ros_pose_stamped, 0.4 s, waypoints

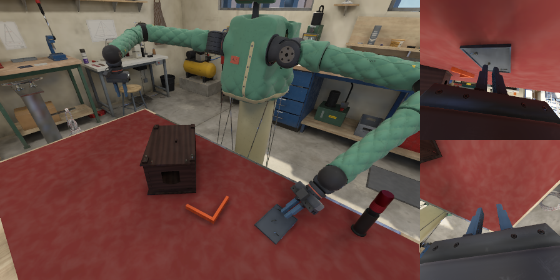R 675 -434 1043, 0 0 -100, 70 -71 0, 30. L 611 542 800, 59 -39 -71, 56 83 0, 11. Base. Camera 1141 603 1434, -63 -53 -56, -65 76 1
right_pose: {position: {x: 0.6754, y: -0.4337, z: 1.0428}, orientation: {x: -0.925, y: -0.381, z: 0.000, w: 0.000}}
right_gripper: {position: 0.0301}
left_pose: {position: {x: 0.6111, y: 0.5421, z: 0.8002}, orientation: {x: 0.272, y: 0.883, z: -0.110, w: 0.366}}
left_gripper: {position: 0.0111}
base: {forward: 0.0000, left: 0.0000, turn_left: 0.000}

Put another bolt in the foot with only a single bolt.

right_pose: {position: {x: 0.6756, y: -0.4335, z: 1.0427}, orientation: {x: -0.925, y: -0.381, z: 0.000, w: 0.000}}
left_pose: {position: {x: 0.6392, y: 0.5229, z: 0.7802}, orientation: {x: 0.279, y: 0.880, z: -0.118, w: 0.365}}
